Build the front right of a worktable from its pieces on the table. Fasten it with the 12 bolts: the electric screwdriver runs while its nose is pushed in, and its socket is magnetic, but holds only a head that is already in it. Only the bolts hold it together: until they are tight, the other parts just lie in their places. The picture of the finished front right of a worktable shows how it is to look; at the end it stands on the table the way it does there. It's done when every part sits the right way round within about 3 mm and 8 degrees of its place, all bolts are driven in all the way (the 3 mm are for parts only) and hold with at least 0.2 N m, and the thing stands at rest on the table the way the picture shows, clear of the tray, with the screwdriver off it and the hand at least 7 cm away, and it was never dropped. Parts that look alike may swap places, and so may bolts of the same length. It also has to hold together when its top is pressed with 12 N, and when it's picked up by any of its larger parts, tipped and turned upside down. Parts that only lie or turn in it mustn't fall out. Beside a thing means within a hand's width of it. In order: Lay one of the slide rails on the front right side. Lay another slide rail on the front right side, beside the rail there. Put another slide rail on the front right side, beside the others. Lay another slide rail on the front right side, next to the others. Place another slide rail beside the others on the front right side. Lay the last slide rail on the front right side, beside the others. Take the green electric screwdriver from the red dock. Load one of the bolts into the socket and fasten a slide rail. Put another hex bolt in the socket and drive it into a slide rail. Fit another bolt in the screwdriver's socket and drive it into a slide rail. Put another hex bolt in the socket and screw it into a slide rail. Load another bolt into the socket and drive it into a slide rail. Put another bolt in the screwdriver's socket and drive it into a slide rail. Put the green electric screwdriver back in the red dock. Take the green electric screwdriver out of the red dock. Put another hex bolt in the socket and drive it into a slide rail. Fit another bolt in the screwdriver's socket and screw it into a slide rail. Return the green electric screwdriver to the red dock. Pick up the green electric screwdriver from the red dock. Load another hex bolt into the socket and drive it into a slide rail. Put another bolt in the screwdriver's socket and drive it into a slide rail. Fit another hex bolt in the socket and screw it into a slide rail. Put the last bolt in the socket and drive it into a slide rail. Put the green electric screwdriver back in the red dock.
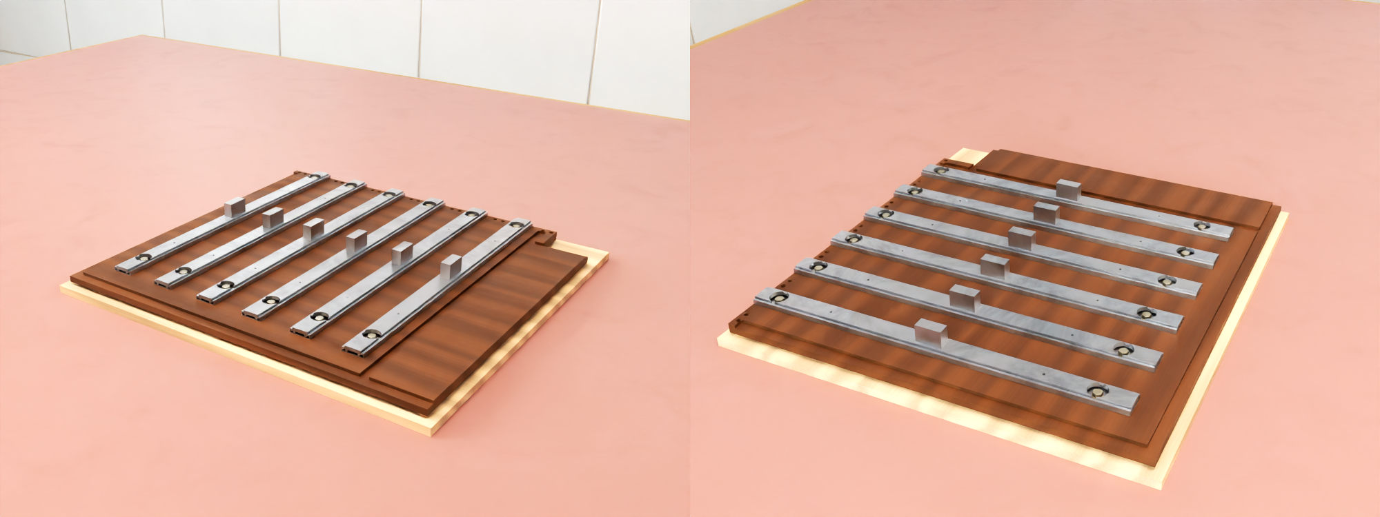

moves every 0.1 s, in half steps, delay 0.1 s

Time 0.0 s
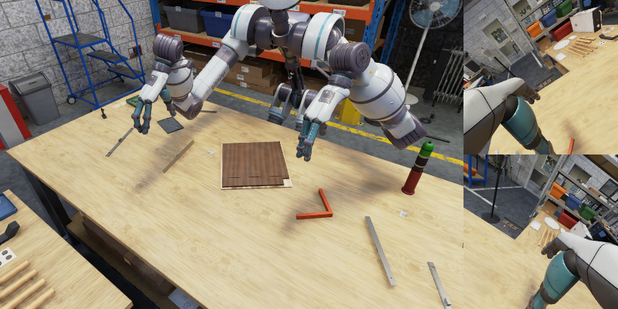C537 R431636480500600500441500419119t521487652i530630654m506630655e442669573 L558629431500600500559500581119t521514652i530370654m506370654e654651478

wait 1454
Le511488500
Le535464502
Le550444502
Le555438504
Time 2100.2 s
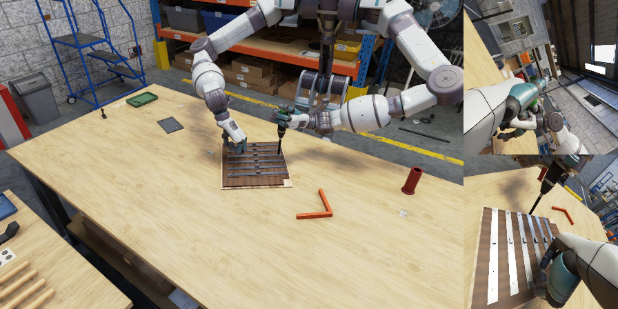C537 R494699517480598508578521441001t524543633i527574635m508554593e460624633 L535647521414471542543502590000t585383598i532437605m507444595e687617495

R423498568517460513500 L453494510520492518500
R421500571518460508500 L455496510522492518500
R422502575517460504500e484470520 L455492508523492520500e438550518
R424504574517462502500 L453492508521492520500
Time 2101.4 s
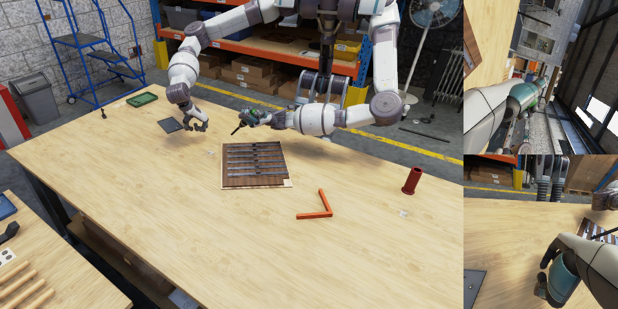C537 R446700563471595509593526526001t524543633i527574635m508554593e452609651 L506642524434425504535474590000t585383598i532437605m507444595e648647511

R430498583505470478500 L453490510523494520500
R431500587503472477500 L456488512522494518500
R430502583501474475500 L459490511522494516500
R438510573501476477500 L465492510520494514500
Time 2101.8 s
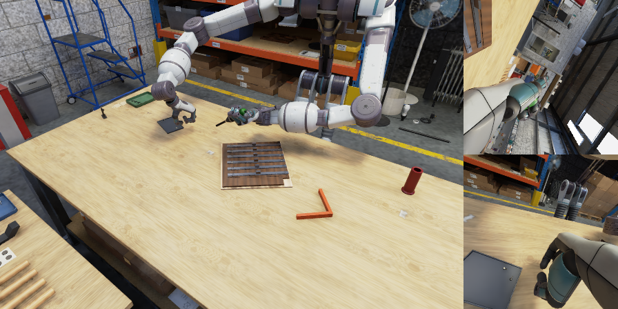C537 R432700581485599507588510547001t524543633i527574635m508554593e451605657 L496640526446417489535465587000t585383598i532437605m507444595e633654520

R458528552501484485500 L470494505515494511500
R478542529500492492500 L476496501512496510500
R490542510502496498500e502512483 L480496500510498508500
R496532501 L486494501510498506500e476502513
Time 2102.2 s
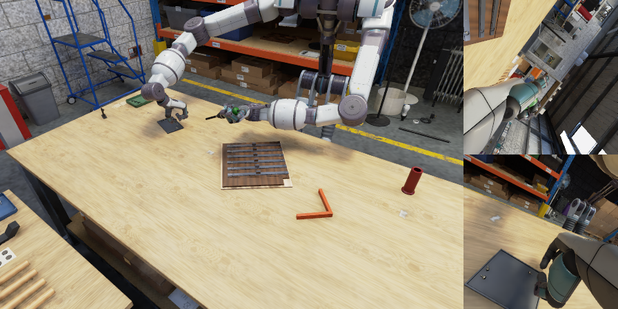C537 R422705592497600505582500557001t524543633i527574635m508554593e452607658 L490639527454414478536459584000t585383598i532437605m507444595e624657528

L492496502
hold
hold
hold
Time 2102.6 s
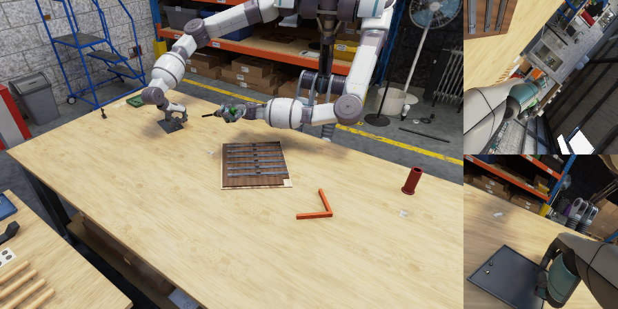C537 R422709592497600505581499558001t524543633i527574635m508554593e452608656 L488639526457414474536457583000t585383598i532437605m507444595e621658530

hold
L500498498502500502500
hold
R500500500
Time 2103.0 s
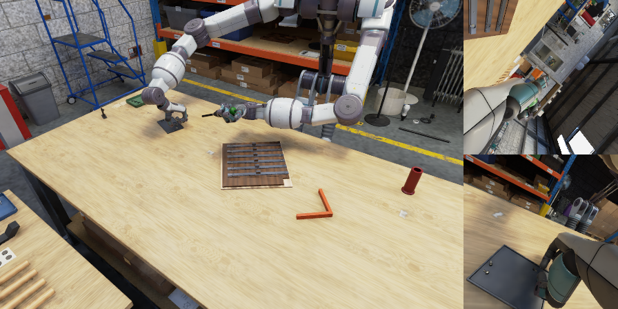C537 R422709593497600506581500558001t524543633i527574635m508554593e452608656 L488639526457414474536457582000t585383598i532437605m507444595e621658530

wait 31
R500502502500502500500t500503500i500498500
R503504505500506500500t500506500i500496501
R506508509500510500500
R506508507500512500500t500504500i501495500
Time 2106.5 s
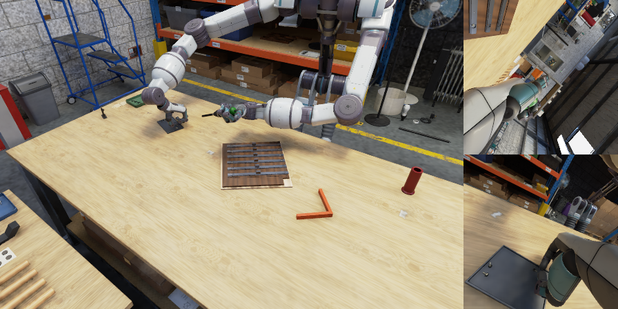C537 R422710593497600506583499556000t524547633i527571636m508554593e452608656 L488639526457414473536457582000t585383598i532437605m507444595e621658530

R503508503500510500500t500504500i501494500
R500506500t500501499i500497499
R500506500t501507496i501493496m500500497
Rt502513493i502488492m501499496
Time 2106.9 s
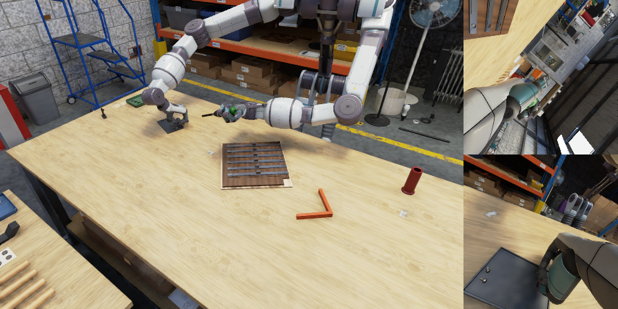C537 R423711594497600506586499551000t524550633i527567636m508554593e452609657 L488639526457414473536457582000t585383598i532437605m507444595e621658530

Rt502515492i503485491
R497500505m500500496
R492500508m500500496
R490498510m500500496
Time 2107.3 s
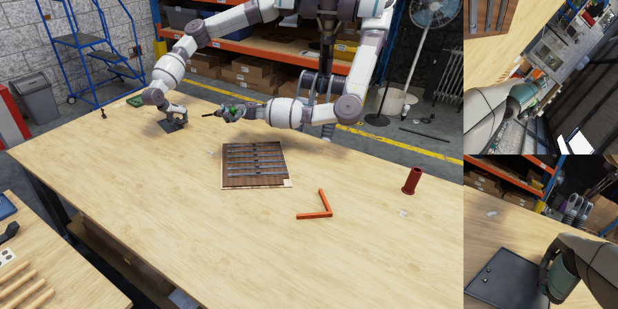C537 R422712594497600506586499551000t524551633i528566635m509554587e453609657 L488639526457414473536457582000t585383598i532437605m507444595e621658530

R492498510m500500496
R494500510m500500496
R494500510m500500496
R493500508m500501497
